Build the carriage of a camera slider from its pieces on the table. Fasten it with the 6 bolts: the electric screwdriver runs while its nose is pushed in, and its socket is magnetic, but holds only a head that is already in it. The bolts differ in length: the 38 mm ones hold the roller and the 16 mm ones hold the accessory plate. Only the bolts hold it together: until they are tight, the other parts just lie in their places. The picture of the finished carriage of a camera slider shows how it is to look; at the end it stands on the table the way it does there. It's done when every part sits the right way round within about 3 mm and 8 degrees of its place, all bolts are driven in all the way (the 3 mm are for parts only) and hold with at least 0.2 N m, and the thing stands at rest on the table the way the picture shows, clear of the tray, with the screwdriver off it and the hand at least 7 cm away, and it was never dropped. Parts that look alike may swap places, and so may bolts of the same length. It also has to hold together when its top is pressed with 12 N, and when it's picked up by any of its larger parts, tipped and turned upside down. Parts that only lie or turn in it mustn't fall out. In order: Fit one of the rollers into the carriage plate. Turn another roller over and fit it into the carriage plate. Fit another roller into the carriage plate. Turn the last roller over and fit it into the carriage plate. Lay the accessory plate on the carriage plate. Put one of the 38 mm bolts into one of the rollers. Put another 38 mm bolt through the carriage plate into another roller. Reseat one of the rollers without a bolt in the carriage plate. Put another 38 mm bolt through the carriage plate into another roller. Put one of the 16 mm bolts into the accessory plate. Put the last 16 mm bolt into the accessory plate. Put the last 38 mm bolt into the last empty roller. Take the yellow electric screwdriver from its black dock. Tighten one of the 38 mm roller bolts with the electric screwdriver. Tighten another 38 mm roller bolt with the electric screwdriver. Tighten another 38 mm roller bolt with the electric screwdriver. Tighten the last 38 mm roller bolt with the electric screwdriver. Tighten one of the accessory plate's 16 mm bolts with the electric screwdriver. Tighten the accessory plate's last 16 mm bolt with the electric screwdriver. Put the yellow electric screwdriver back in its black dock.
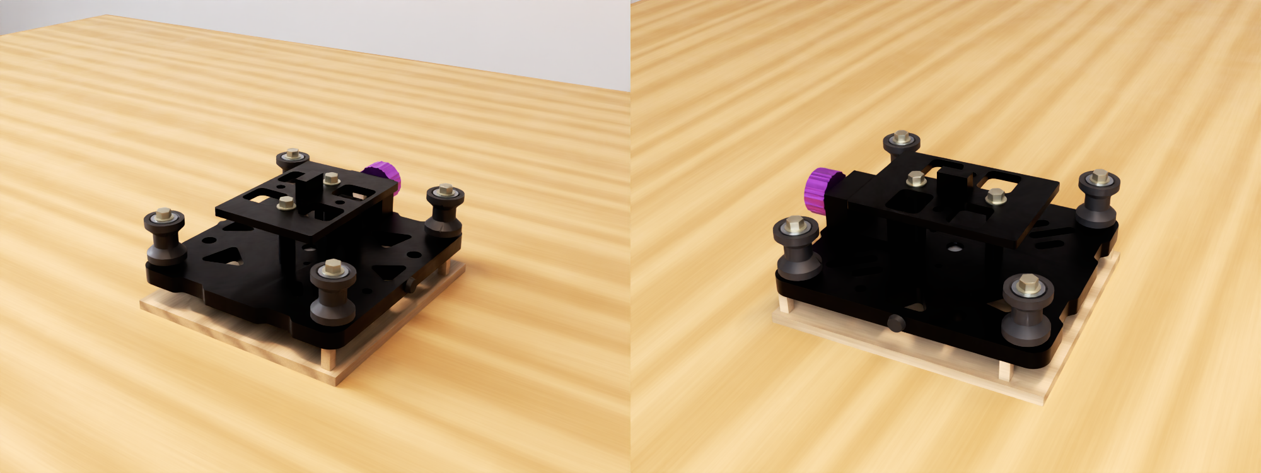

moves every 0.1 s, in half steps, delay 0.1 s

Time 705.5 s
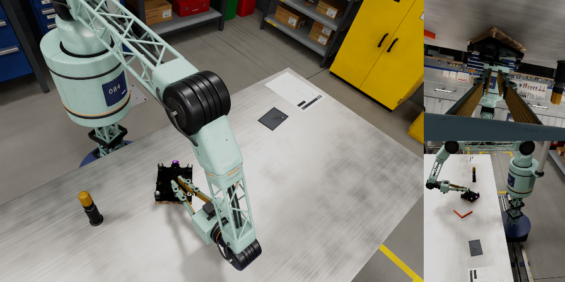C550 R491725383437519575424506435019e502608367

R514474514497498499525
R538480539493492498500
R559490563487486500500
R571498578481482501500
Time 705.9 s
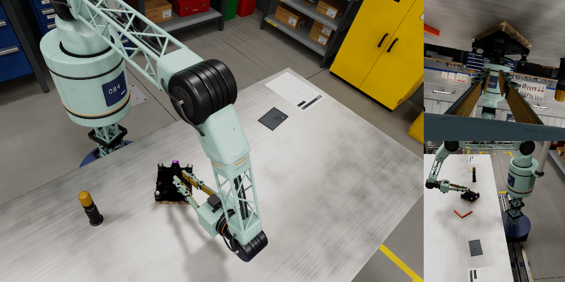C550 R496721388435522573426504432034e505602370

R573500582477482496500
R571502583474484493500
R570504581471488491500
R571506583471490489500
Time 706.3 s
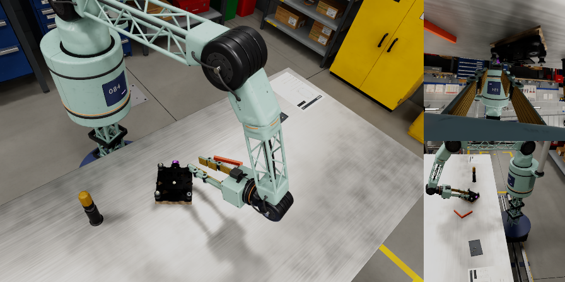C550 R511722405426534559436493423044e522592389

R571506585469492486500
R572504586468492482500
R570502585469494479500
R569504583468496478500
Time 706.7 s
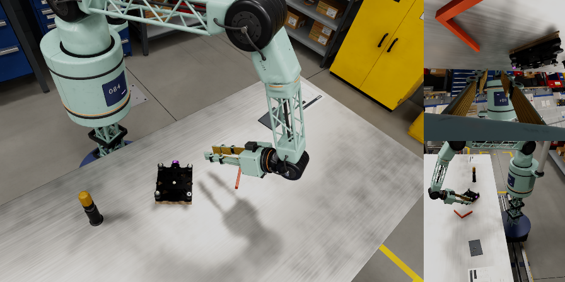C550 R525723423426551543441482421044e534578410

R571506583470498477500
R572508580471500474500
R573508578473502472500
R571506578474502471500
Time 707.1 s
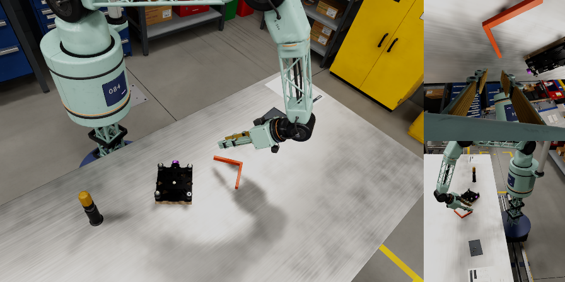C550 R540725440434570528440474424044e541563432

R571504585476504470500
R572508586478504470500
R574508586480506469500
R579506586484506468500
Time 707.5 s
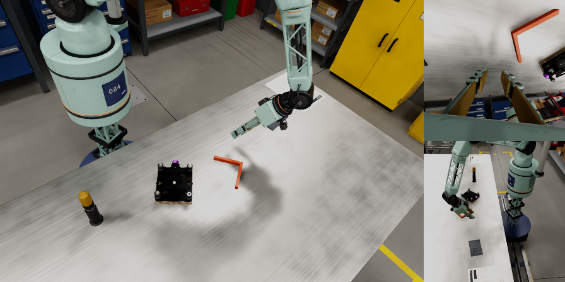C550 R554727457449584515434473430044e543551453

R579506586486508469500
R575506583490508467500
R572508580492508467500
R571506576493506469500
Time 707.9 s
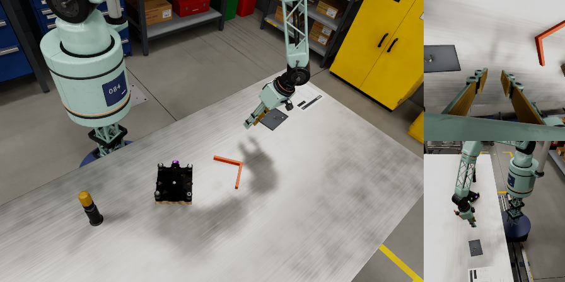C550 R570729475468594508426480435044e544543472

R571504578495506470500
R575502583498506471500
R576502585500506472500
R573502584500504472500
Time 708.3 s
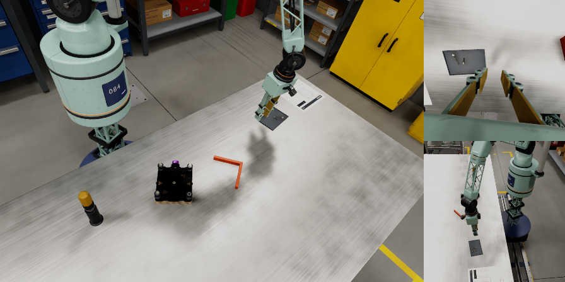C550 R585730492487599505421492439044e543540486

R569508579501504474500
R564518577502502478500
R553530564505502483500
R529536534
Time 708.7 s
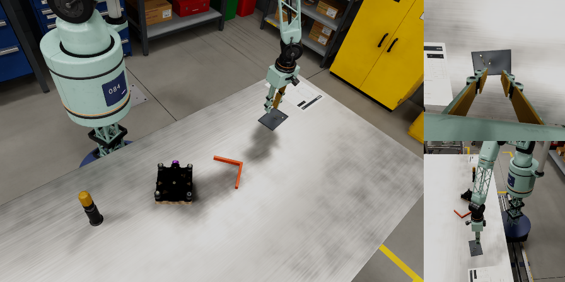C550 R599732508501600505419504441044e544541499

R508530510
R499520498
hold
R499500498501500497500
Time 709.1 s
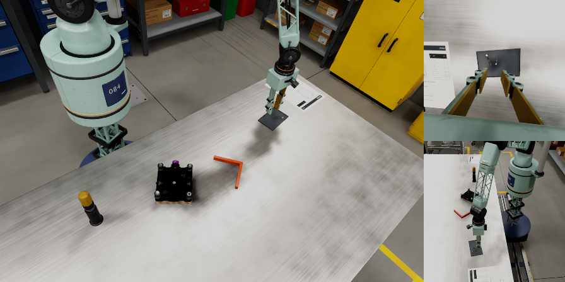C550 R602737511504600506419506441044e546546502

hold
hold
hold
hold
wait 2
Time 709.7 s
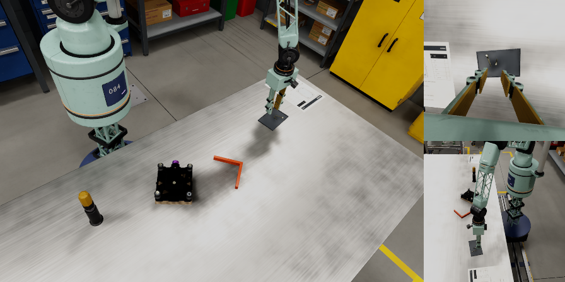C550 R602737511505600506419507441044e546546502

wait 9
R500500500500500500471
R500502500
R500504500
R501506502500502500500
R501508502
R501508502500502500500
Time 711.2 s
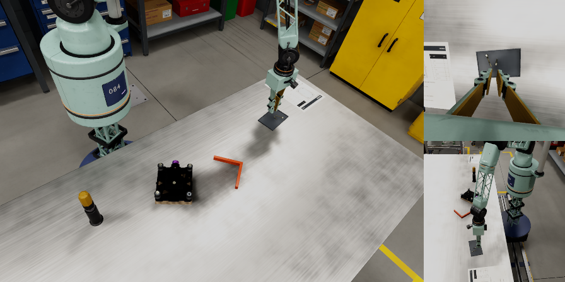C550 R602738511505600506419507442015e546547502

R503508501500502500500
R501508502
R500510500
R499510498
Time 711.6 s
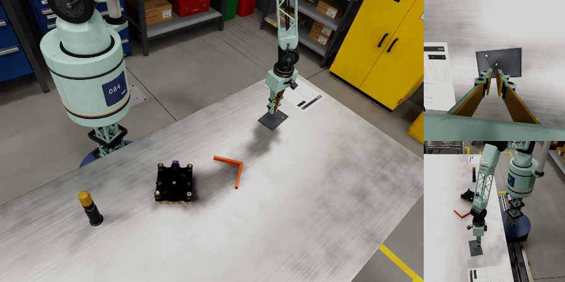C550 R602740511505600506418507443015e547548502

R499510498
R500510500
R501510502
R500510500
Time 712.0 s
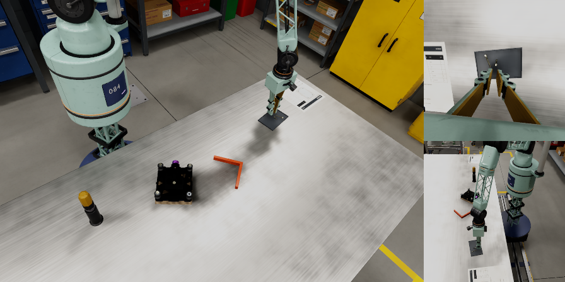C550 R602742511505600506418507443015e548550502

R500510500
R502510499
R502510499
R501506497
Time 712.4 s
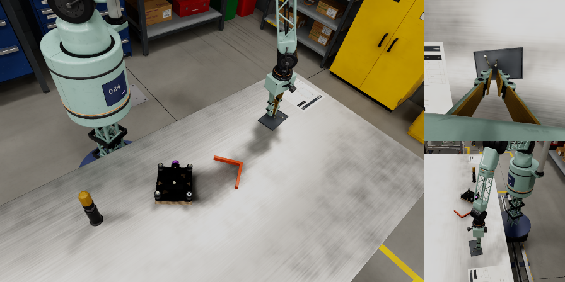C550 R602744511505600506418507443015e548552502

R502502495
R504500494
R504500494
R502500495
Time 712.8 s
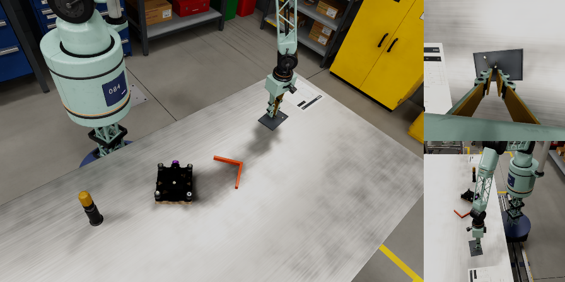C550 R603745510505600506418507443015e549553501

R502500495
R502500495
R502502495
R501502497
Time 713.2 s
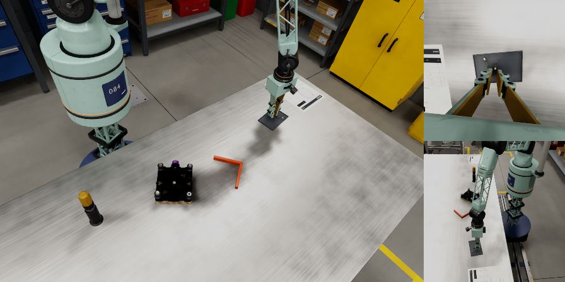C550 R603745509505600506418507443015e549553500

R502506499
R500506500
R500508500
R500500500
